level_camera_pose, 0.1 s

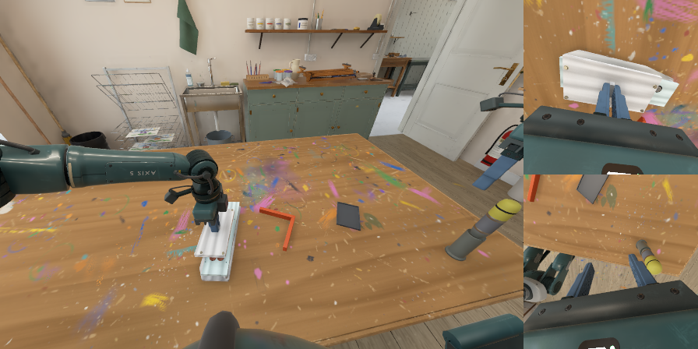R 483 244 310, -15 99 -3, 84 14 53, 62. L -134 437 338, 0 100 0, 3 0 100, 6. Base. Camera 1287, 0 60 80, 100 0 0
R621561328485599497584514553062 L466609335500600500503500600006 B500500500

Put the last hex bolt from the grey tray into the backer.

R633563327493600499591507541062 L467613335501600500503500600000
